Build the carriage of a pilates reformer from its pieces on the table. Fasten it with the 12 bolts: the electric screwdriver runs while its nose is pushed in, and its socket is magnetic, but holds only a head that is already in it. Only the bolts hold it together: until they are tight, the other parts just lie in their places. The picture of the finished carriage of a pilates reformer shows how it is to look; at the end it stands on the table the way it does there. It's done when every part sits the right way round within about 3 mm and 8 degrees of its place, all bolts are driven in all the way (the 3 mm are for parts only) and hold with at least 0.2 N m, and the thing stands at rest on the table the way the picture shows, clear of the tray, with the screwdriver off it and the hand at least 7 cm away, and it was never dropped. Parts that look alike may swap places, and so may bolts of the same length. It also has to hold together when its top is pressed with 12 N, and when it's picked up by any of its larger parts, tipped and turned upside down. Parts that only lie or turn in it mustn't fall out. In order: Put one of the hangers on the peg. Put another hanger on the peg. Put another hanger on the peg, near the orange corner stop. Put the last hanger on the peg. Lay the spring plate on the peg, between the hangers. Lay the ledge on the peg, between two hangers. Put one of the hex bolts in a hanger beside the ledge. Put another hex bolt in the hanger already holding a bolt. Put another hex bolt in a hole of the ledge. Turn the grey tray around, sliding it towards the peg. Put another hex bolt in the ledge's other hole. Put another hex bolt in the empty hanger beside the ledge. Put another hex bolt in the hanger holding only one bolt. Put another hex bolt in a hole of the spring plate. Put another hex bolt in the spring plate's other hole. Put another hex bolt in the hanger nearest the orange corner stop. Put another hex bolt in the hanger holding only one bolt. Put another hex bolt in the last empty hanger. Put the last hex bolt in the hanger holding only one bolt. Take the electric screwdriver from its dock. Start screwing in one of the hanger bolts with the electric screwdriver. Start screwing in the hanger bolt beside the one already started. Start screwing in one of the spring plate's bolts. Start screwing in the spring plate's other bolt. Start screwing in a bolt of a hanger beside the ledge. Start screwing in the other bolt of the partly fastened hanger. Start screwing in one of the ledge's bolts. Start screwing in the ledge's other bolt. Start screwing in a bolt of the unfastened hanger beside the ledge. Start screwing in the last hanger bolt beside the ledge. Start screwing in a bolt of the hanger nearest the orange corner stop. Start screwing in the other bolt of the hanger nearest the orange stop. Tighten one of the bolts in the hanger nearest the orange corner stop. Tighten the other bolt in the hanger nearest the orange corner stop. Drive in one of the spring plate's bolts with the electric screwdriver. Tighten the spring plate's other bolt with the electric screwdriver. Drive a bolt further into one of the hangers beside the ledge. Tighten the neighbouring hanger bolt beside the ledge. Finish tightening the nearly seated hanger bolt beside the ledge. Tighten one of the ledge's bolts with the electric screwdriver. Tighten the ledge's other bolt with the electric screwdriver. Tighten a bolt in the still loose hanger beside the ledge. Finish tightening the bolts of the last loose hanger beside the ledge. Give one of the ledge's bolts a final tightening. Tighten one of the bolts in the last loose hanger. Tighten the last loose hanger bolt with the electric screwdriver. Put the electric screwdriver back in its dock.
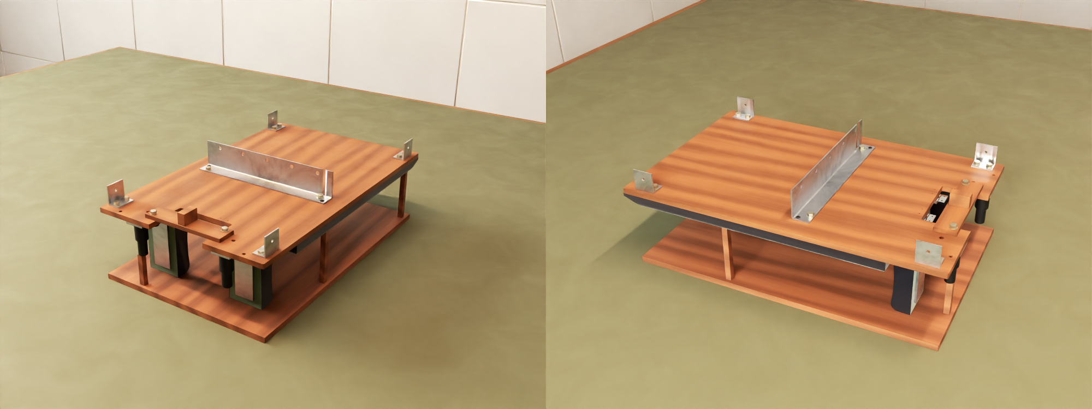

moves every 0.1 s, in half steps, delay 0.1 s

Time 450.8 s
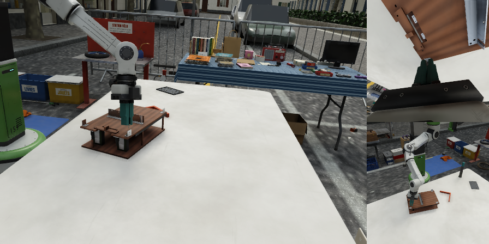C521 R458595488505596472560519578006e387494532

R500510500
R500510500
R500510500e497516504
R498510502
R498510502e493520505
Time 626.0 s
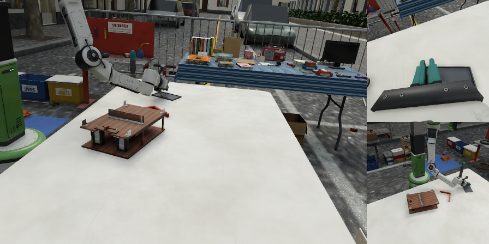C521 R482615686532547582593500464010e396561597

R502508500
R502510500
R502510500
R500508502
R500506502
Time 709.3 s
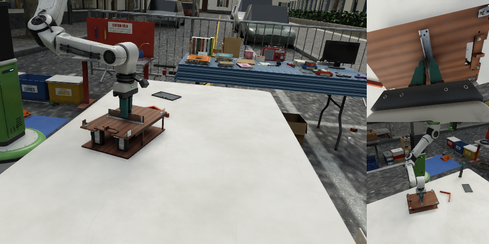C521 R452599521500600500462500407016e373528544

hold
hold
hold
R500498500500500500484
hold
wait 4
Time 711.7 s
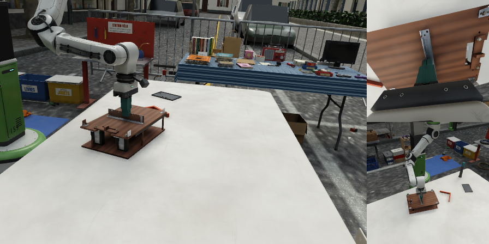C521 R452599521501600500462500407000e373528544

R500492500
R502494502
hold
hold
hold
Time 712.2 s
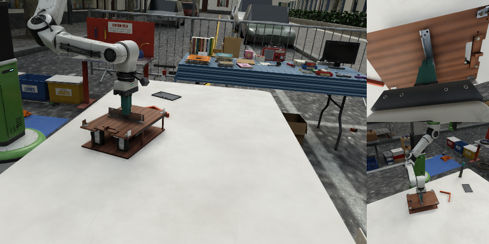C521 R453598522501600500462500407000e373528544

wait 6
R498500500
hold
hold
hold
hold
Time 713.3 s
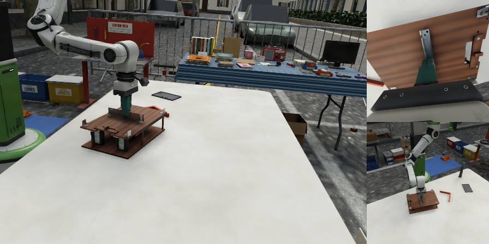C521 R452598522501600500462500407000e373528544

hold
R500498500
hold
hold
hold
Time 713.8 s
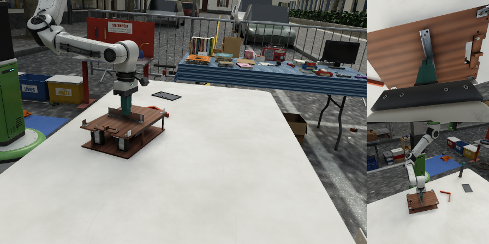C521 R452598522501600500462500407000e373528544

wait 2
R498500500
R498502500
R500504500
R500506500
hold
R500502500
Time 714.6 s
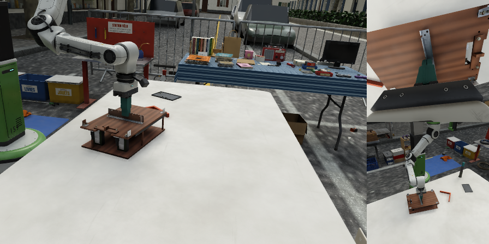C521 R452599521501600500462500407000e373528544

R498504500
hold
R498502502500500500500
hold
hold
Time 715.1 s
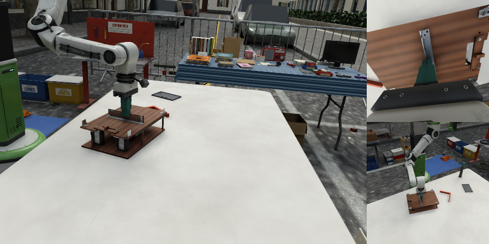C521 R452599521501600499463500407000e373528544

hold
hold
hold
hold
hold
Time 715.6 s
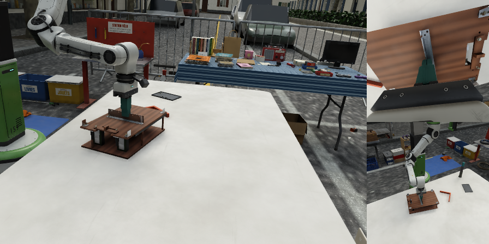C521 R452599521501600499462500407000e373528544

R498502500500500500514
R498502500500500500512
hold
hold
hold
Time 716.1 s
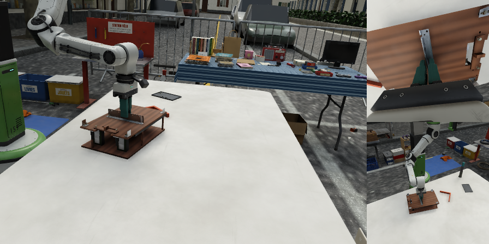C521 R452600521501600499462500407010e373529544

hold
R500496500
R502492500
R500484500
R500476502
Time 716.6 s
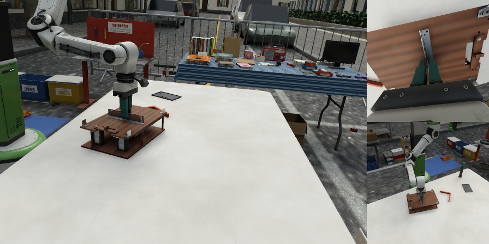C521 R452599521501600499462500407012e373528544

R500468502500500500540
R500466502500500500540e495494495
R500468500500500500540
R500476500502500500540
R500484500502500500540
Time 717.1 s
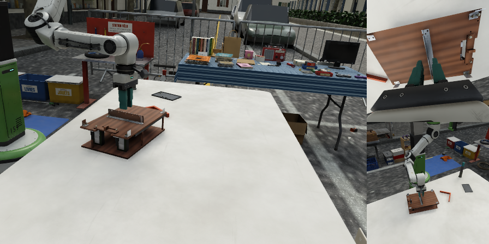C521 R452591522501600499463500407029e371526543

R500492502500500500536
hold
hold
hold
hold
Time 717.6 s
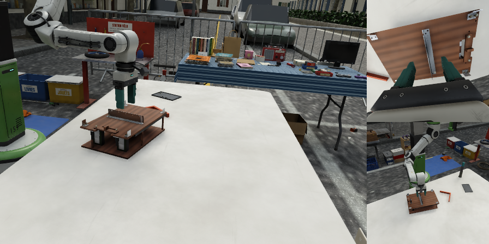C521 R452589522501600500462500407067e371525542

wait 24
R500500500500500500460
R500504500500500500460
R500510500500500500460
R500518500
R500524498500500500460
R498526498500500500460
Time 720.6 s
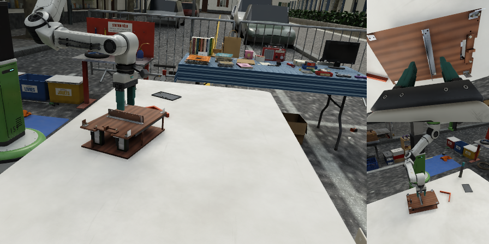C521 R452592522501600500462500407055e372526543

R498526500
R500522500
R500518500
R500512500
R500508500
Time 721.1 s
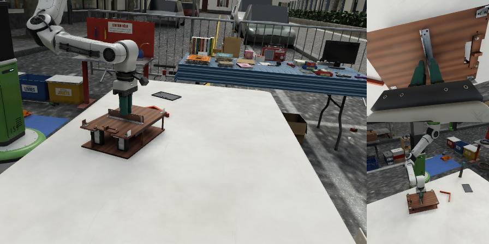C521 R452598521501600500462500407016e373528544

R500504500
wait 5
R500500500500500500485
hold
hold
R500498500
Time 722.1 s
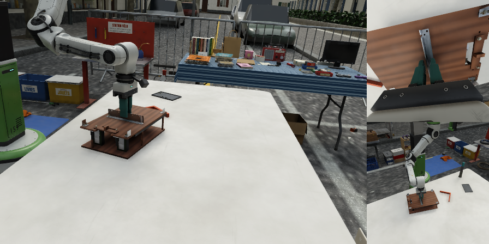C521 R452599521501600500462500407015e373529544

hold
hold
hold
hold
hold
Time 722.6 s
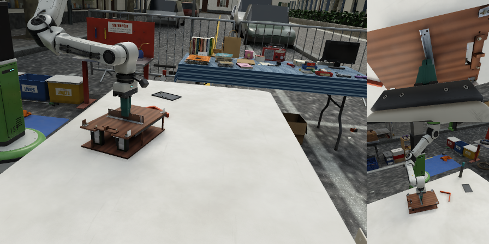C521 R452599521501600500462500407000e373529544

hold
hold
hold
hold
hold
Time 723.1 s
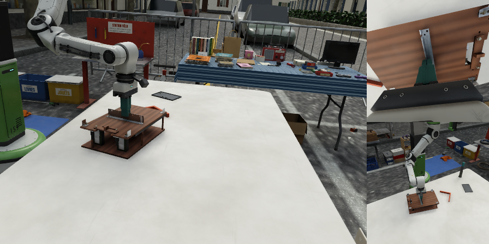C521 R452599521501600500462500407000e373529544

hold
hold
hold
R500498500
R500496500
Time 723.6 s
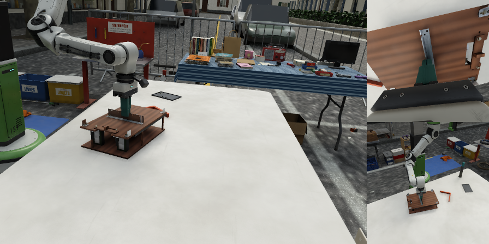C521 R452599521501600500463500407000e373529544

R500492500
R498492500
R498494500
R500496502
hold
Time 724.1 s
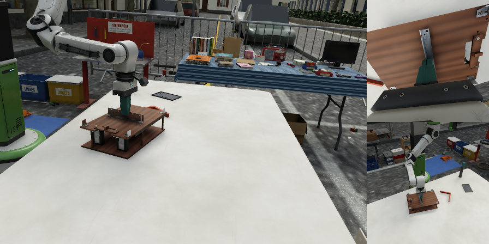C521 R452598521501600500462500407000e372528544

hold
R500498500
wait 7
R500502502
hold
R500504500
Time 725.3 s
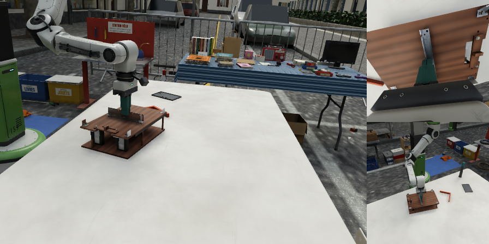C521 R452598522501600500462500407000e372528544

hold
R500504500
hold
R500502500
R500502500
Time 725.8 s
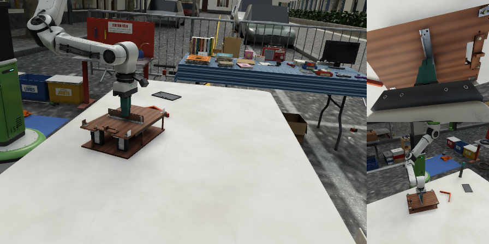C521 R452599522501600500462500407000e373529544

hold
hold
hold
hold
hold
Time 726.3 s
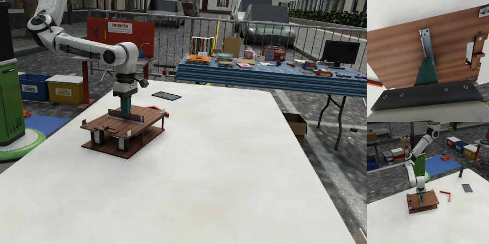C521 R452599522501600500463500407000e373529544

hold
hold
hold
R500500500500502500514
R500500500500502500512
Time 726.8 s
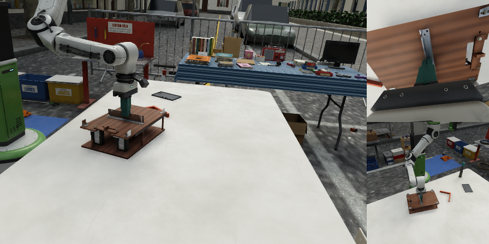C521 R452599522501600500462500407000e373529544

hold
hold
hold
hold
R500498500
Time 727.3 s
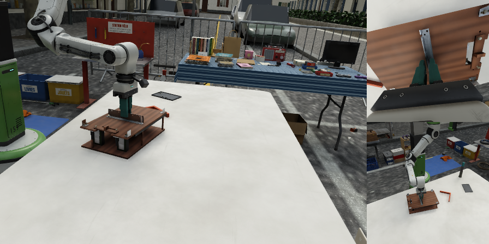C521 R452600522501600500462500408012e373529544

R500492500
R500486500
R500478500
R500472500500500500540
R498466500500500500540
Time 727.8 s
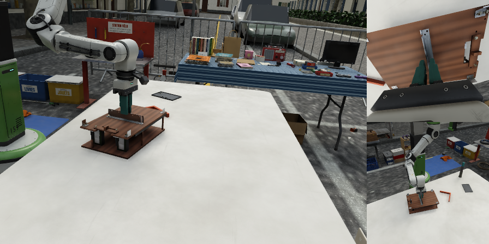C521 R452596522501600500462500408012e372528544

R498466500500500500540
R500470502500498500540
R500480502500500500540
R500490500500500500540
R500498500500500500540
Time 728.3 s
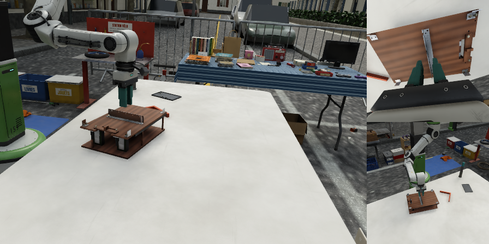C521 R452589522501600499462500407026e371525542

R500500500500500500535
hold
hold
hold
hold
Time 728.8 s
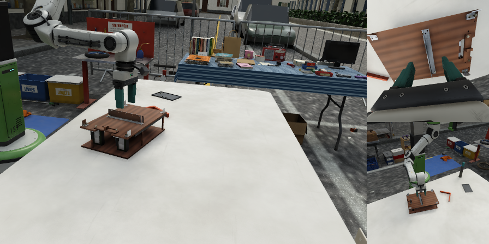C521 R452589522501600499462500407070e371525541

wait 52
R501498508500498498468e497510506
R502496521501496496500
R505498541501494492500
R509500563502490488500
R513510579503486484500
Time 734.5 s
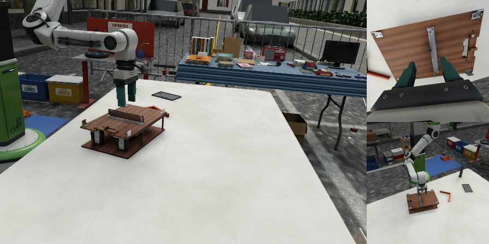C521 R453588526504600500465501406058e369527543

R516520586503484482500
R514522592503484482500
R516514596503484480500e477544539
R515506598505484481500
R513500598503484480500
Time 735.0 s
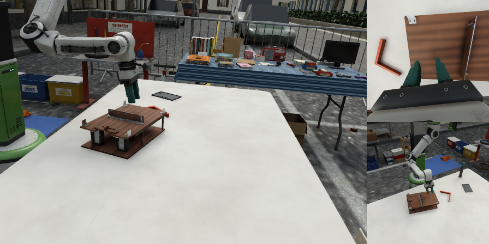C521 R457592550520598504479508403038e362537551

R514498596503484480500
R514500596503484482500e486532534
R514508596503484482500
R514520592503484482500
R515526588503484482500e490530537
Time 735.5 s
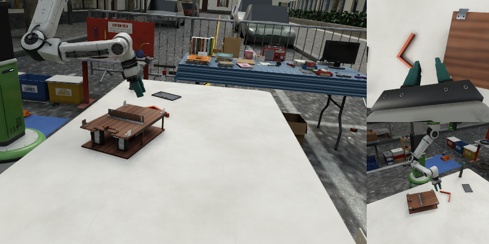C521 R461593576536593511496513401038e358546560

R515530588503484482500
R513526591503484482500
R512520595503484480500e492522533
R511516599503484480500
R513514598503484480500
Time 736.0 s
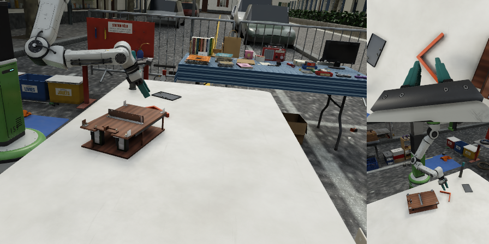C521 R464600598548586518511514402038e355553569

R513512598505484481500e505516527
R513512600503482480500
R513512600503482480500e513518529
R513514598503484482500
R513512600503484480500
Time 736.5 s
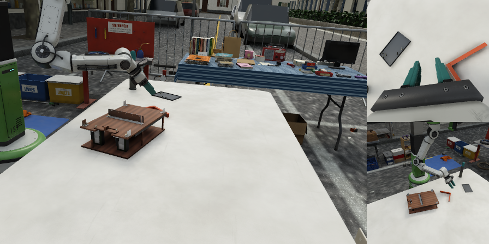C521 R468604625559575529530513405038e357558577

R510512603503484480500e519516532
R507512603503484480500
R507512601503482480500
R510514597503482480500
R512514595503484480500e529516544
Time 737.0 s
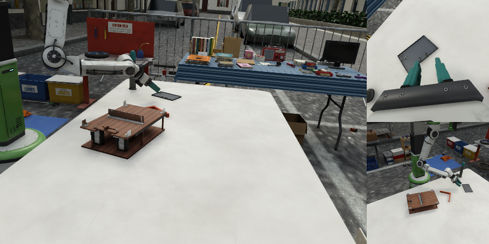C521 R472607653566563541546509411038e364562585

R512510593503484480500
R511508589503484482500
R507506574502488486500
R503504553502492490500
R501502529501494494500
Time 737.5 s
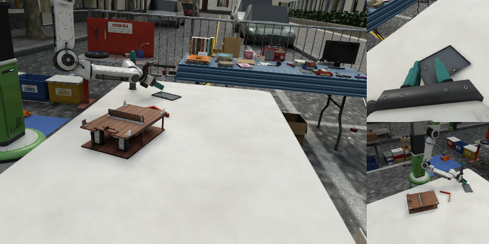C521 R475611679569549553560502420038e372566596

R502500513
R502500502500500498500
hold
hold
hold
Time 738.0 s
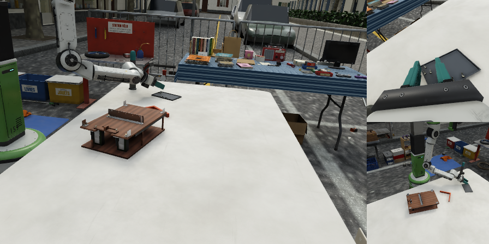C521 R476611683569547555562500422038e374566598

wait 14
R498500500500500500473
R498502500500496500500
R498506500500494500500
R498508500
R498508498500498500500
R498508498
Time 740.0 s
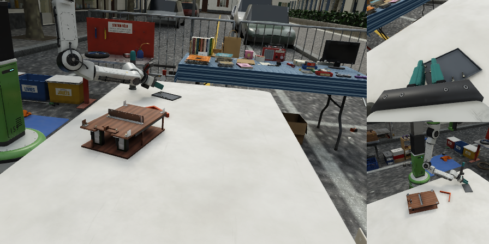C521 R475612683568547557564500423015e376565596

R498510498
R498510498
R498510498
R498508498
R496506497
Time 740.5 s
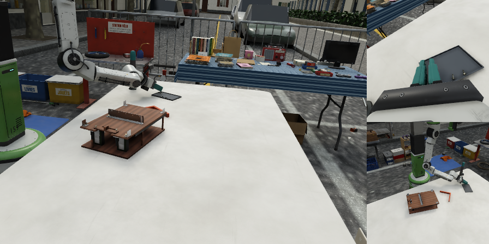C521 R475615683567547557565500424011e377565594

R496508497
R498510498
R498510498
R496508497
R498506498
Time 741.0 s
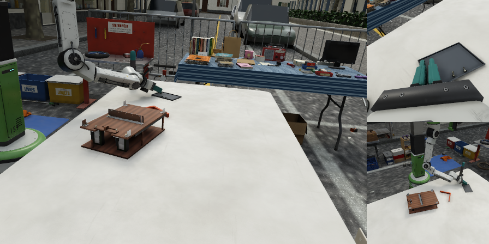C521 R474618682567547557565500424011e378564594

R500504500
R500504500
hold
R500504500
R500504500
